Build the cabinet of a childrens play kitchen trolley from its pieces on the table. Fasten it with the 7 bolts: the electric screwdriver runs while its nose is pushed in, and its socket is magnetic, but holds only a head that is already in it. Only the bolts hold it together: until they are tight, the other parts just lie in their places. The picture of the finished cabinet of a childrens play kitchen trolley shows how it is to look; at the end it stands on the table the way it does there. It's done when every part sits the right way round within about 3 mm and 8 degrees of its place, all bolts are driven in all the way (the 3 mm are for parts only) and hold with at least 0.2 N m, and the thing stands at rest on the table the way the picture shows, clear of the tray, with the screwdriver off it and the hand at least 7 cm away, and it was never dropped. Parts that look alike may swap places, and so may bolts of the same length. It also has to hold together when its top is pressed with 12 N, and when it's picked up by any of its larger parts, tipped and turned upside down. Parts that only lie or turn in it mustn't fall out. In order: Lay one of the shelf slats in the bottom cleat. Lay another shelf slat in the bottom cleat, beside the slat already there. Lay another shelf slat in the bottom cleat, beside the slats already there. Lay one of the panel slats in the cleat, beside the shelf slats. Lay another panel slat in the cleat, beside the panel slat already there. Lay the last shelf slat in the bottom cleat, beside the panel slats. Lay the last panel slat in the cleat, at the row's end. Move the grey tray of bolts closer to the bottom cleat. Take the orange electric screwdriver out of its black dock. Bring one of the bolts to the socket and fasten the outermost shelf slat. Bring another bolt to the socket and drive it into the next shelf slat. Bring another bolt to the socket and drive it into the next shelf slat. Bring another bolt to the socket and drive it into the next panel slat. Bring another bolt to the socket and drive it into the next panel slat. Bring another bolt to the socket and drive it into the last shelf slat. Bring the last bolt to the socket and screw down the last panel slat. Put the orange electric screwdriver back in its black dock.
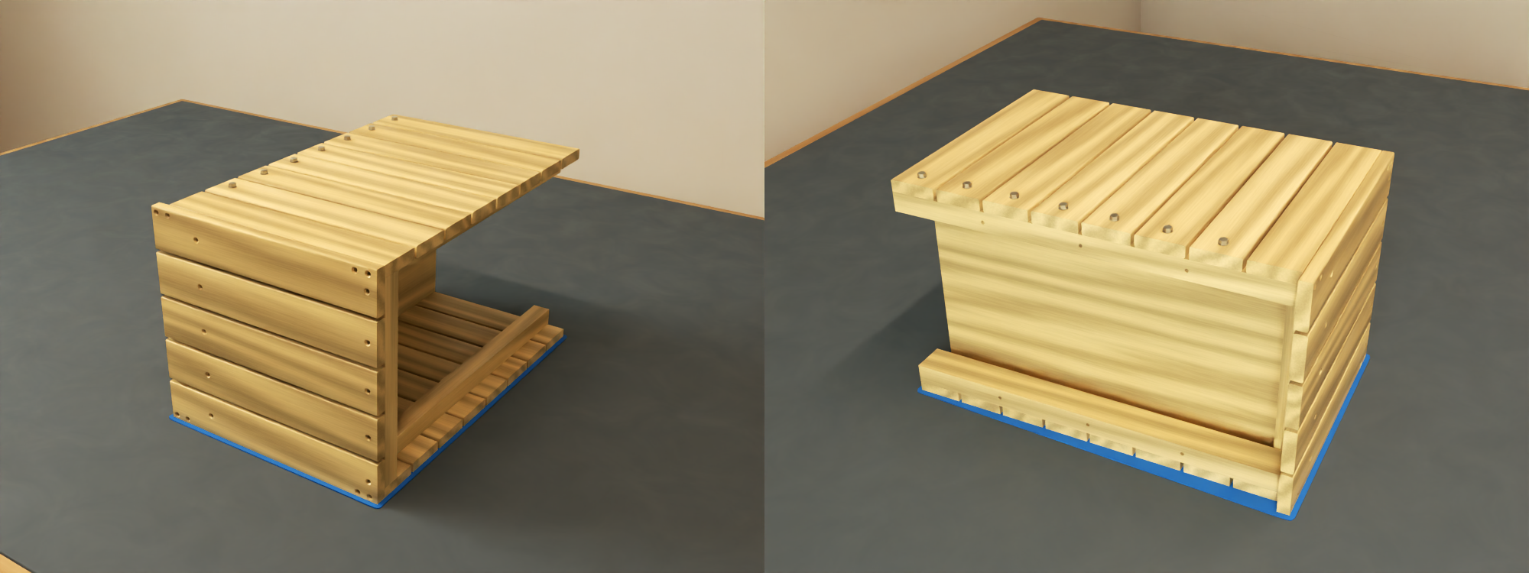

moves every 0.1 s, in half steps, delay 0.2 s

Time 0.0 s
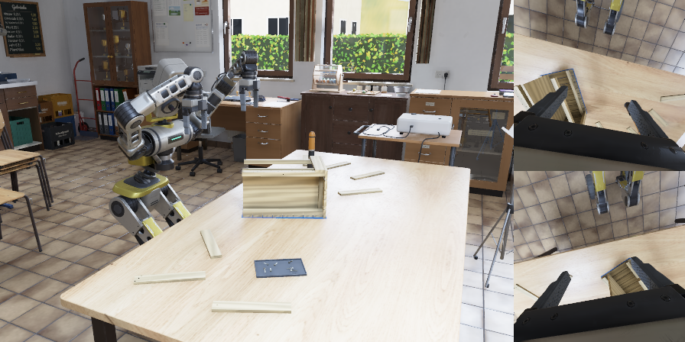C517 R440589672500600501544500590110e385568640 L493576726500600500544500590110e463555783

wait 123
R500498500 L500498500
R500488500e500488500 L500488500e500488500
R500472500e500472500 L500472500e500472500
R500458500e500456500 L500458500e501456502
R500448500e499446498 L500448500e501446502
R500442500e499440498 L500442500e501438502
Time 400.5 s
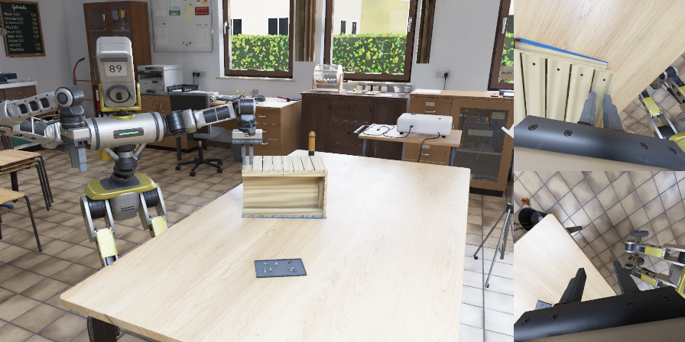C517 R366596563500600501432499573050e299560582 L491617649500600500400500502021e486573720

R503460466500450500500e522478502 L489476489500500500510
R502462458500440500500e525468507 L483474485
R503470455500436500524 L480474482500500500505
R503484455500434500500e526482505 L476474479
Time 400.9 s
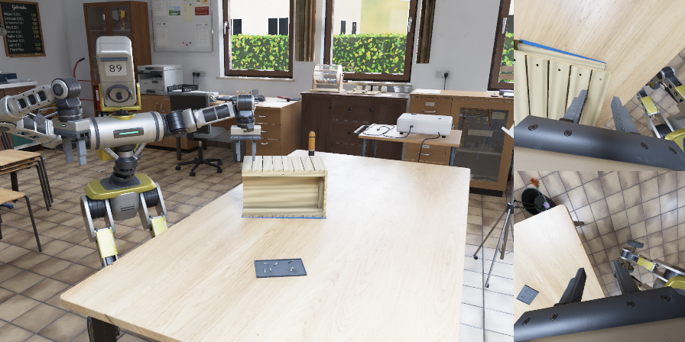C517 R366588557500600501413499549050e302558582 L489612647500600500400500502045e486572718

R503496455497434499537 L472474475
R503500455497434499500 L467474472
R503504455500434500507 L466474471
R504508457500434500500 L464476471
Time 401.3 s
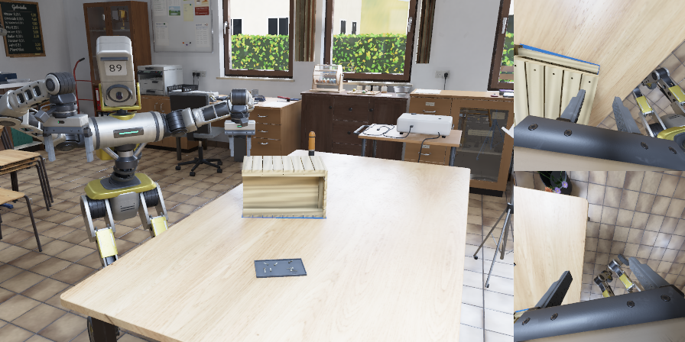C517 R367585548500600501400500502104e308554583 L484606643500600500400500502050e485568713

R504516457499434498500 L465476473
R504528457497434499500 L469478476
R505540459498436501500 L473480476
R504548462500442500500 L478484479
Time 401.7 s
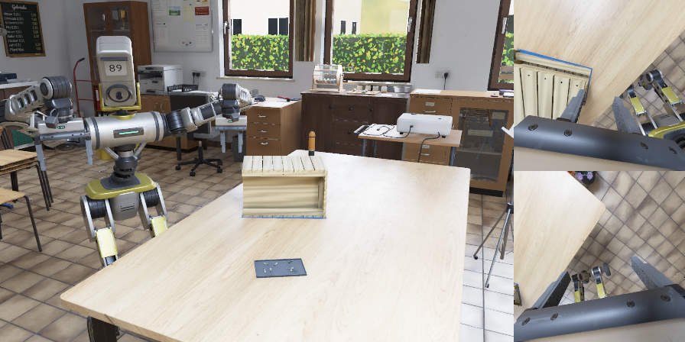C517 R368588538500600501411501455110e314556581 L476601637500600500400500502050e484564707

R502546469500452500500 L482488483
R502534480497468499500 L487490488
R504520488497482499500 L492494492
R502510495500492500500
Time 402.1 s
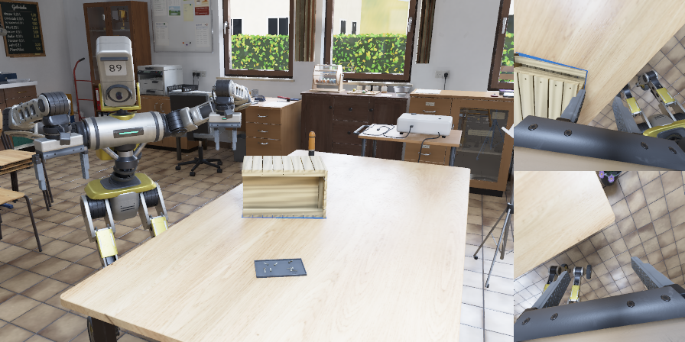C517 R369598531500600501435500424110e318562578 L472598632500600500400500501050e483561702

hold
hold
hold
B501500501
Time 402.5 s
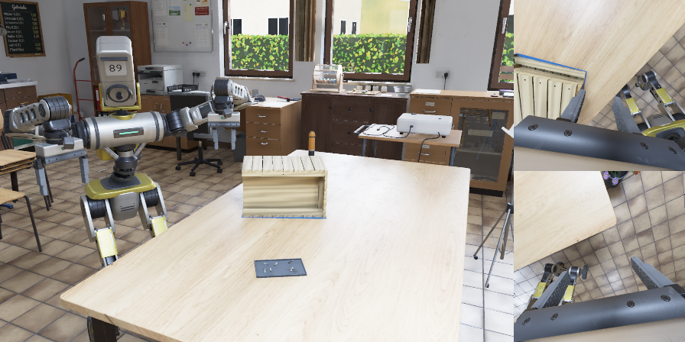C517 R369599530500600500440500420110e319563578 L471597632500600500400500502050e482560700

R506498500 L502500506500498500500 B504500508
R522500500500496500500 L508500514500496500500 B510500519
R543500504500492500500 L516500528500492500500 B516500532
R554502506500490500500 L517502536500490500500 B522501544
R556500509500490500500 L517500541500490500500 B528502554
